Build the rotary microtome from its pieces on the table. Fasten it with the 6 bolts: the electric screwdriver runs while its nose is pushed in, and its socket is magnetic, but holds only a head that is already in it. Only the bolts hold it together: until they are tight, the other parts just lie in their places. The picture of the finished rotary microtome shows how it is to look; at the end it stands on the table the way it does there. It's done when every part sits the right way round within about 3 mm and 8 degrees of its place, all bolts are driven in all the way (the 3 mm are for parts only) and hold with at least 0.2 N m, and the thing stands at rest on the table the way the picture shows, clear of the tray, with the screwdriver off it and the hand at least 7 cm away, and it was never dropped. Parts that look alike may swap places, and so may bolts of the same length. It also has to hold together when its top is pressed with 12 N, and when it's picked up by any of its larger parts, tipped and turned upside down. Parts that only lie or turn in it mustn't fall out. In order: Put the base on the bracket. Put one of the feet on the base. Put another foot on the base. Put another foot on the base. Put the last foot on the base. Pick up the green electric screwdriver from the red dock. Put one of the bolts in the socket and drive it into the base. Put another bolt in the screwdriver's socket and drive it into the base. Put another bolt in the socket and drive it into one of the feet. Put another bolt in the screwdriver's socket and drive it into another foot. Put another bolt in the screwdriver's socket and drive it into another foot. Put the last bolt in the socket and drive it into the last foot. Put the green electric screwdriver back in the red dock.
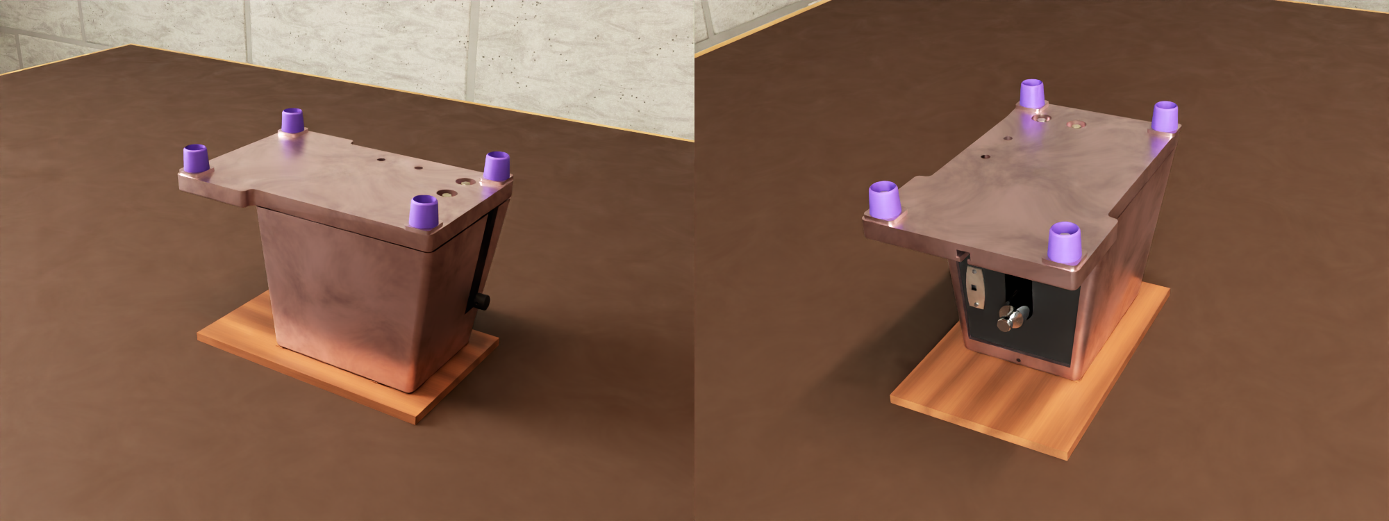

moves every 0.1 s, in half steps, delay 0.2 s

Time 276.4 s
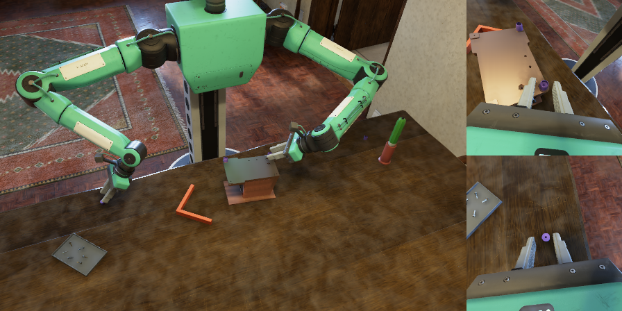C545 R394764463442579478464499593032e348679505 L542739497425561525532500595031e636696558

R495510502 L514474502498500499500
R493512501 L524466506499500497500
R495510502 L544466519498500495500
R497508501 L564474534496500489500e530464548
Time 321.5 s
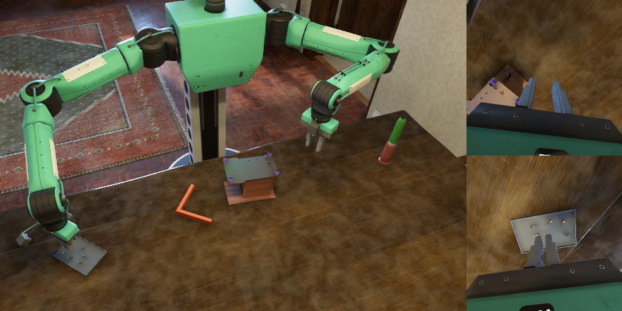C545 R384756408500600500411500546007e356681494 L580721489499600500573501432030e639673557

L593468538500558500500
L596468535500560500500
L593468538501560498500
L592466540501558498500
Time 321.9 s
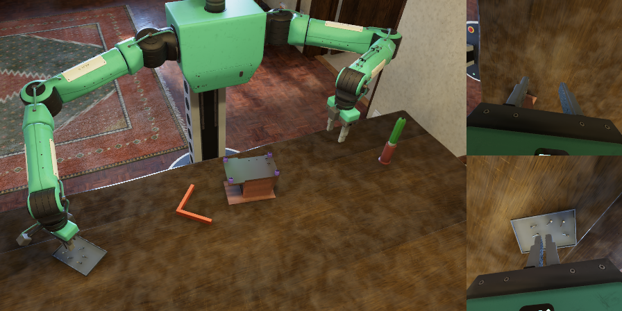C545 R384757408500600500411500546007e356681494 L596715495499600500544500410054e646670574

L591470541500558500500
L591472542500558500500e509490565
L593476542500560500500
L595478543499560497500
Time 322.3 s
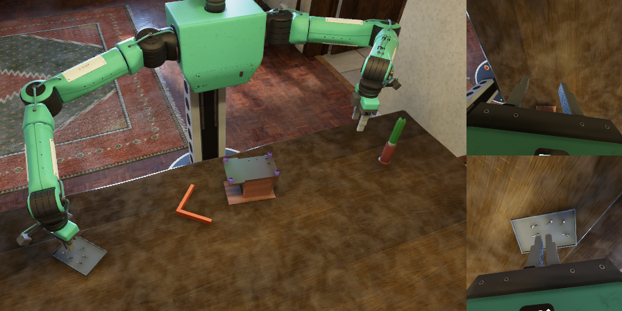C545 R384757408500600500411500546007e356681494 L617708504499600500498500400054e649669589

L593482542501558498500
L594480540500558500500
L594486540500558500500
L593492542498556499500
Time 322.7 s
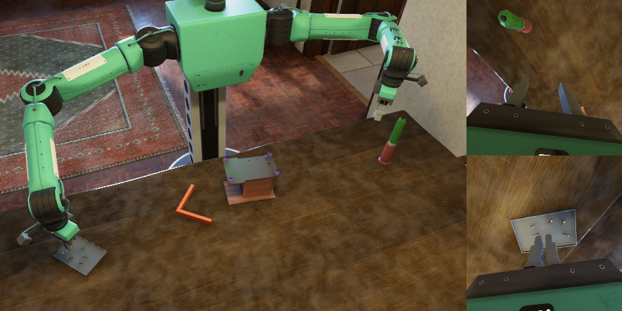C545 R384756408500600500411500546007e357681494 L636703512499600501457500410054e650667602

L587498540499550497500
L580502537501542498500
L560506528500530500500
L540506519500518500500
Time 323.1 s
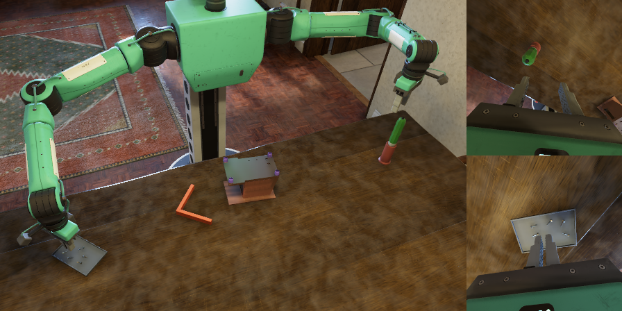C545 R384756408500600500411500546007e357681494 L655702520499600500426500432054e650668611

L519504511
L507500505
hold
hold
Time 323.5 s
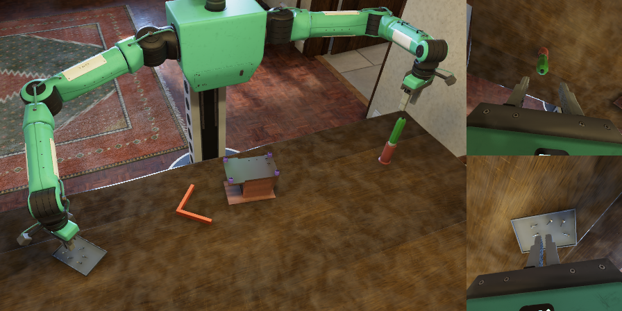C545 R384756408500600500411500546007e357681494 L663703523499600501419500441054e649668614

L499498502500502500500
hold
hold
hold
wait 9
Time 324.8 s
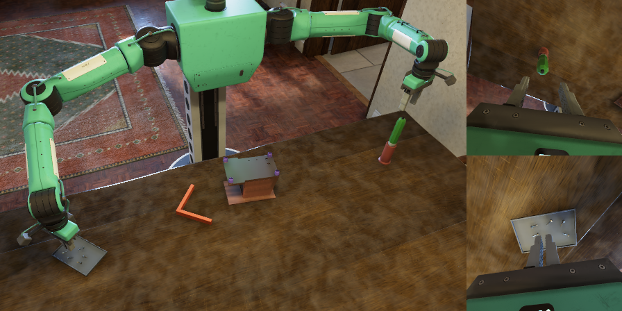C545 R384756408500600500411500546007e357681494 L663703523499600501419500442054e649668614

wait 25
L501506503500496500500
L501514503500490500500
L503528503498484499500
L504540502498480499500
L504554502500480500500
L504560502500484500500
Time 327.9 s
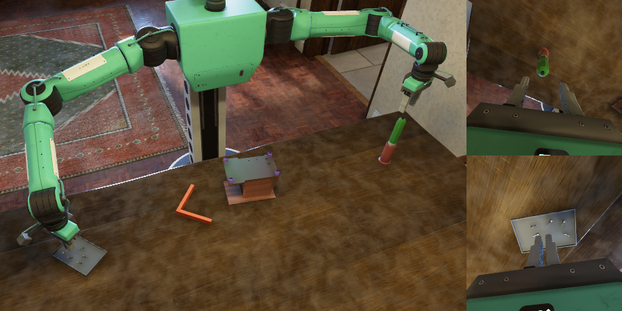C545 R384756408500600500411500546007e357681494 L663706523499600500422500437054e649669614

L503566503500490500500
L501566503500494500500
L499566502
L498558499
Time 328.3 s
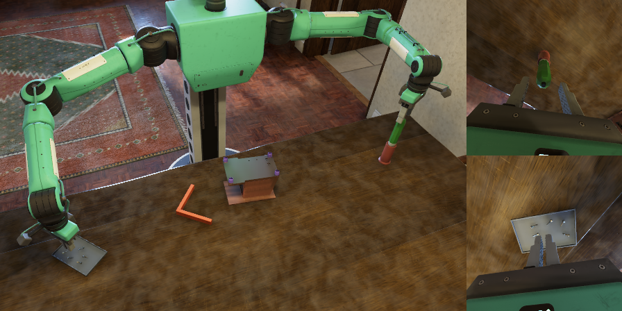C545 R384756408500600500411500546007e357681494 L664719523499600500430500428054e649671616

L500546500
L499534502
L499520502
L498510504
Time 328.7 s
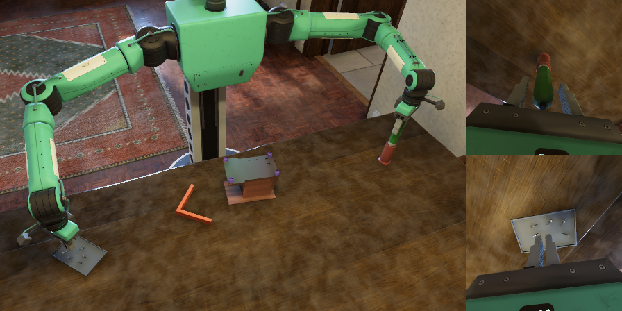C545 R384756408500600500411500546007e357681494 L664731523499600501431500427054e649673615

hold
hold
L500498500500500500460
L500498500500500500460
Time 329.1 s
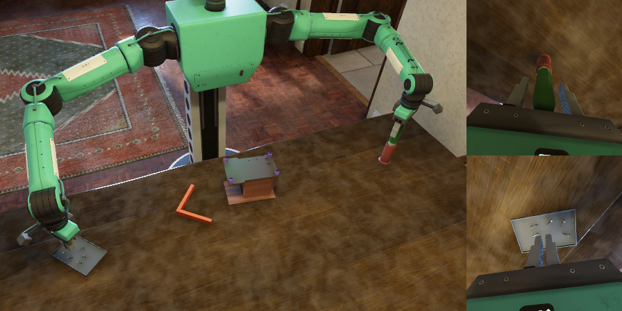C545 R384756408500600500411500546007e357681494 L664734523499600501431500427054e649674616

L499498502498500499460
hold
hold
hold
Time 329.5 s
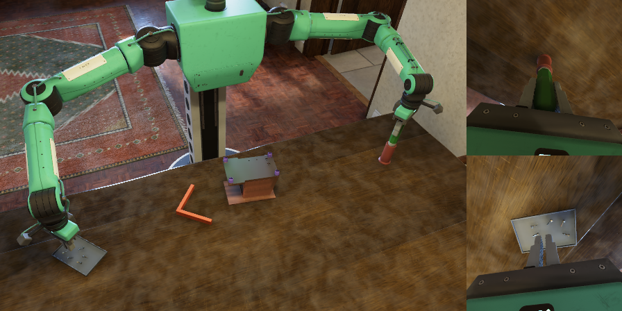C545 R384756408500600500411500546007e357681494 L664734523500600500431500427029e649674616

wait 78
R498498504500502500500
R499500506500512500500 L497492501
R499504513500528500500 L499482502
R501516522500550500500 L499464502
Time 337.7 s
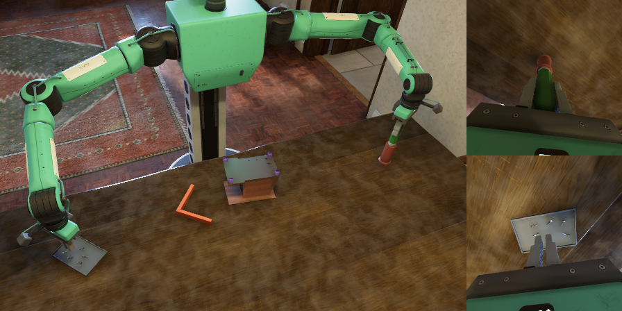C545 R384756408500600500412500547007e357681494 L664734523500600500431500427029e649673616

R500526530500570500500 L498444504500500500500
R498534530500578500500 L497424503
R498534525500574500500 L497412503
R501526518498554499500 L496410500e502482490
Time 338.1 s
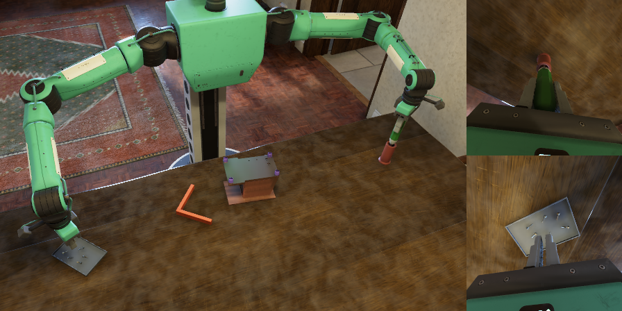C545 R384759411500600500427500568007e355681496 L664730523499600500431500428029e649673616

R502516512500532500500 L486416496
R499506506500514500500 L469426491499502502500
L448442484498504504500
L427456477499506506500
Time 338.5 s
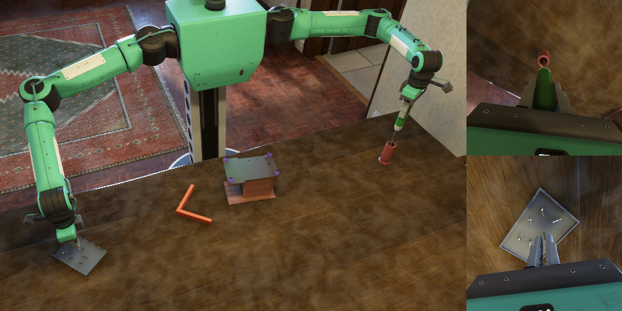C545 R385765415500600500466500594007e354681498 L663711523500600500431500428029e649669615

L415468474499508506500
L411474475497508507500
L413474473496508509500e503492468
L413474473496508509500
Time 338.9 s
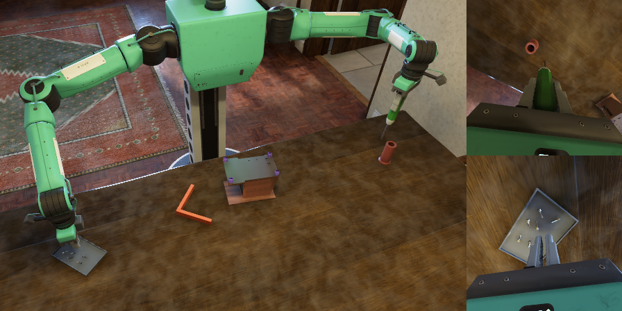C545 R384766416500600500468500595007e354681498 L649702518496600500428497430029e650669610

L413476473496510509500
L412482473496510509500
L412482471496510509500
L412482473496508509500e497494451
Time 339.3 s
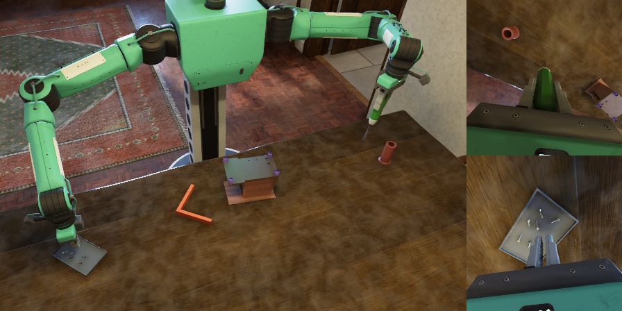C545 R384766416500600500468500595007e354680498 L631697513490600497424491435029e650668603

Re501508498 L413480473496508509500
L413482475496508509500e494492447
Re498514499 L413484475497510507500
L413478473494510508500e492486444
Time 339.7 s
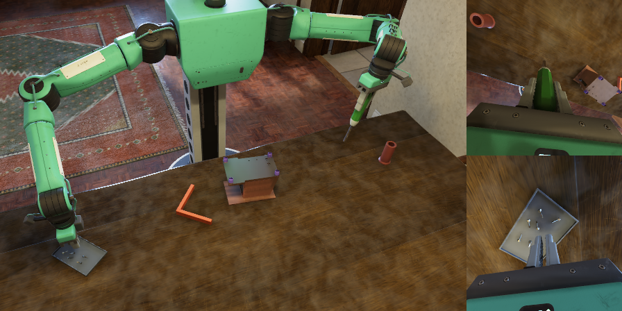C545 R384765415500600500468500595007e354680498 L613694506484599496421485440029e650668594

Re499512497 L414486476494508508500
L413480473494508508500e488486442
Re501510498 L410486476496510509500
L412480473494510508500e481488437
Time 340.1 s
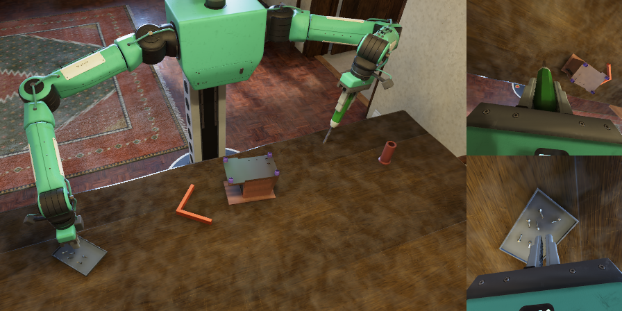C545 R384766415500600500468500595007e354680498 L597691501479598494419479446029e648667583

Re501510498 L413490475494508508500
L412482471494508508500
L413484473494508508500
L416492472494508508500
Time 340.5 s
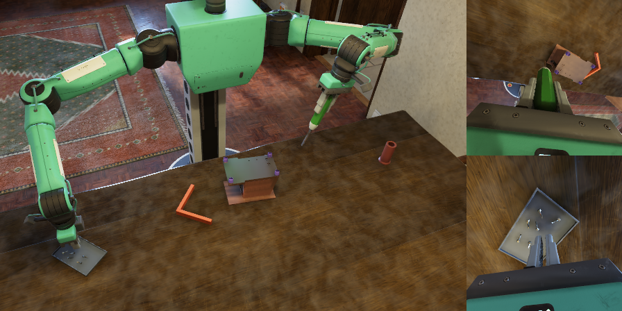C545 R384766416500600501467499595007e353682498 L576689495473596492417472452029e645665570

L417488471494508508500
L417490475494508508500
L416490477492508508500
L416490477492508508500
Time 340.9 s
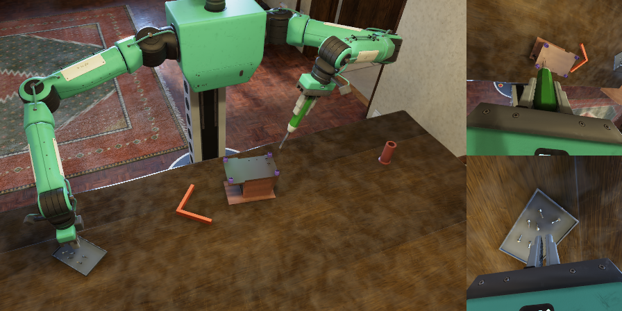C545 R384766415500600500468500595007e354681498 L560687489468594491416467458029e639664556

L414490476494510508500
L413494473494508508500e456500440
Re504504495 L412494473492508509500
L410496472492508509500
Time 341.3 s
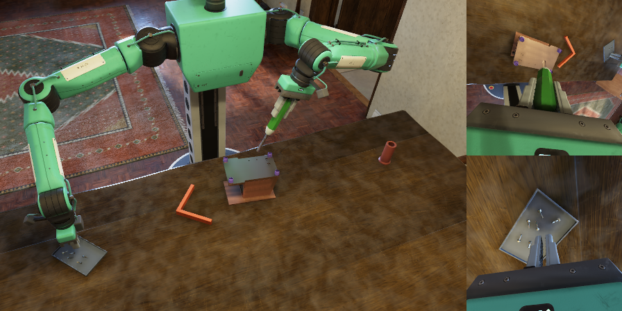C545 R384766415500600500468500595007e353681498 L540685483461592489415460465029e631665543

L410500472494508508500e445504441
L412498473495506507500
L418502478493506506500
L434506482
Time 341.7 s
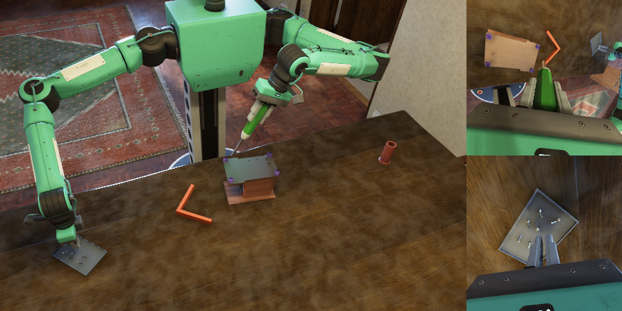C545 R384766415500600500468500595007e354681498 L521685476456589488416454472029e620665531

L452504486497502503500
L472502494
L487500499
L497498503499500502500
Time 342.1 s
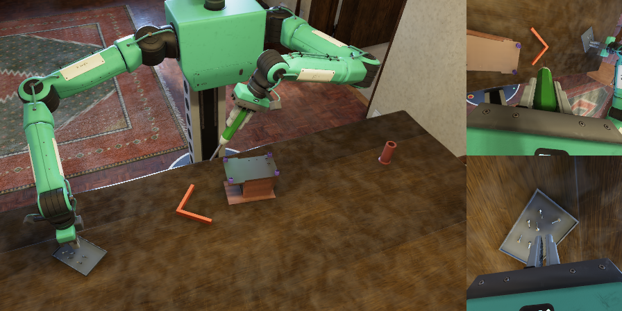C545 R384766415500600500468500595007e354680498 L507686471453587486416451476029e610666522

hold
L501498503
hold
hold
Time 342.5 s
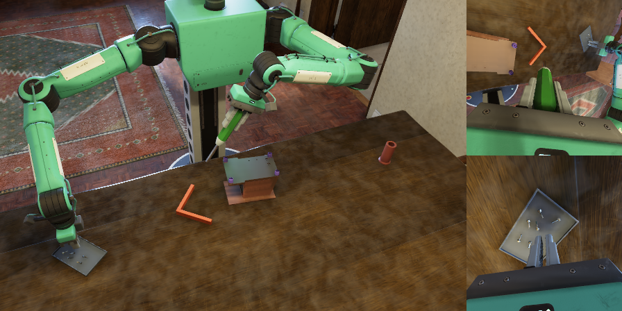C545 R384766415500600500468500595007e354680498 L504687471452587486416450476029e609666521

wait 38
R503494499500504500500
R503490493500512500500
R505486483500526500500
R507486473500540500500
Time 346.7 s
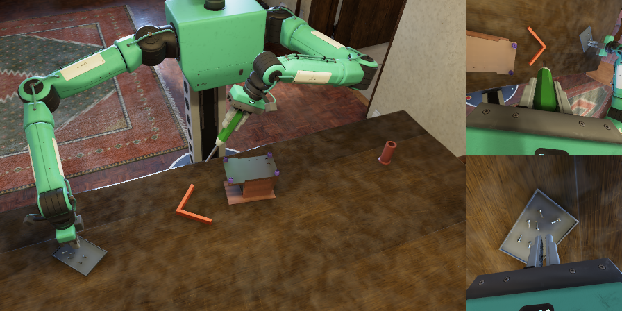C545 R384766415500600500469500595007e354680498 L504687471452587486416451476029e609666521

R508490466497550501500
R510496463497554501500
R509502469500548500500
R508504477500534500500
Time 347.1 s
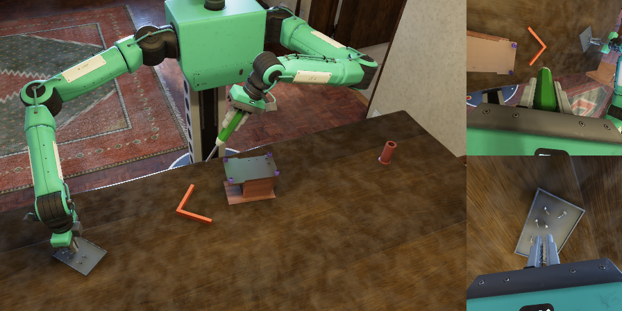C545 R385764410500600500494500600007e357682494 L504687471452587486416451476029e609666521

R503502488500520500500
hold
hold
R501496503
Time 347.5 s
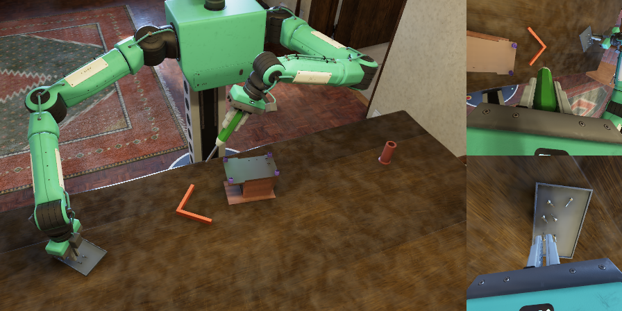C545 R387765404500600501520499598007e361684490 L504687470452587486416451476029e609666521

hold
hold
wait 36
R501502503
R499510502
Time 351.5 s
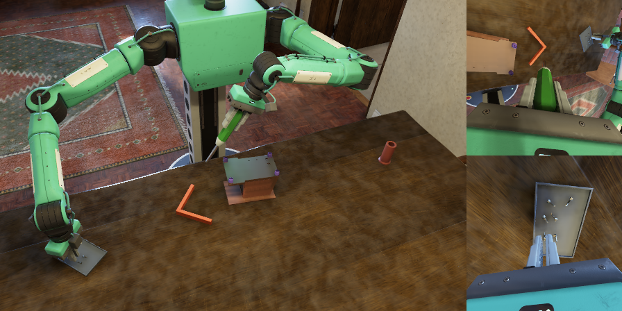C545 R387765404500600501521499598007e361684490 L504687471452587486416451476029e609666521

R499518502
R499522502499500502500
R502522501
R504518502
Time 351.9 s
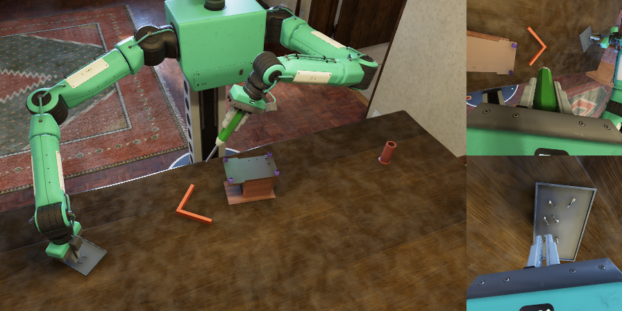C545 R387768404500600501521499598007e362685489 L504687471452587486416451476029e609666521

R504512502498500499500
R502506501
R501502503
hold
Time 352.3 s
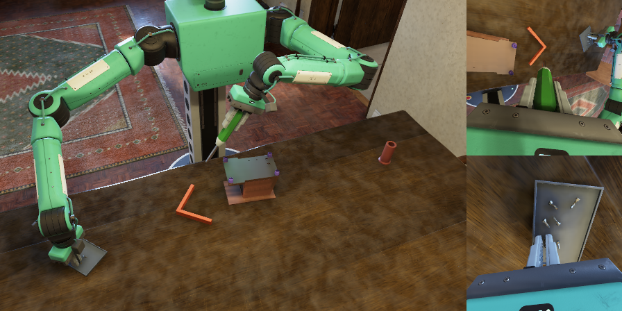C545 R387772403500600500521500598007e363687489 L504687471452587486416450476029e609666521

R501498503
R501498503500500500494
hold
hold
